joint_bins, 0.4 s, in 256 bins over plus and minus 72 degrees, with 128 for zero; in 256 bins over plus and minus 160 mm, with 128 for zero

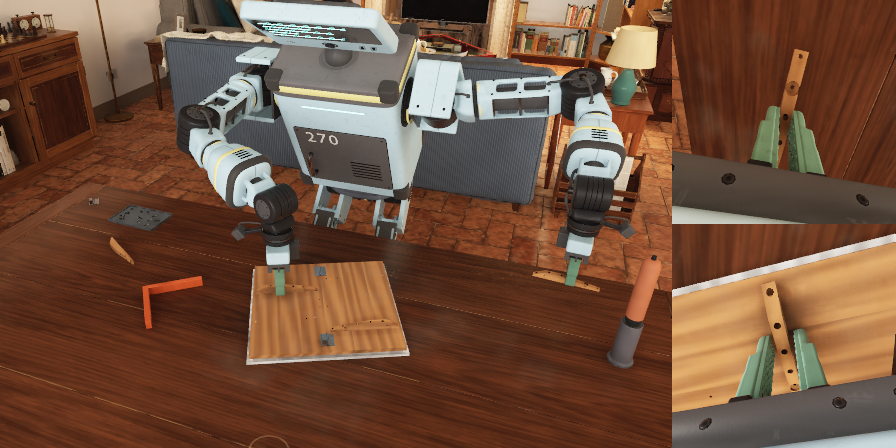R joints 119 4 -105 72 -87 76 132, 549 16 32, 0 0 -100, -91 -42 0, 21. L joints 63 104 -55 100 -81 66 82, 338 623 64, 0 1 -100, 100 -9 0, 11. Torso joints 361. Base. Camera 1484 484 784, -82 -29 -50, -34 94 1

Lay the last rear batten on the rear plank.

133 130 131 132 131 132 129 49 131 121 134 146 118 136 115 0 128 128 128 128
